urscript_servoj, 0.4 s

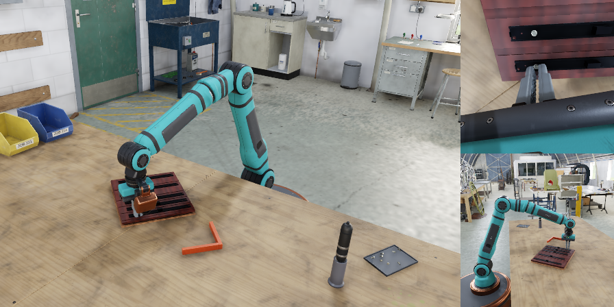R joints 7 17 95 -1 68 -71, 800 -89 37, -3 -1 -100, -91 42 2, 6. Base. Camera 1670 808 858, -77 -47 -43, -54 84 5
servoj([0.1136, 0.3026, 1.6627, -0.0157, 1.1799, -1.2390])
rq_move(241)
set_base([0.000, 0.000, 0.0000])

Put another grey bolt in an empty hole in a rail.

servoj([0.1079, 0.2911, 1.6800, -0.0340, 1.1630, -1.8221])
rq_move(244)
set_base([0.000, 0.000, 0.0001])
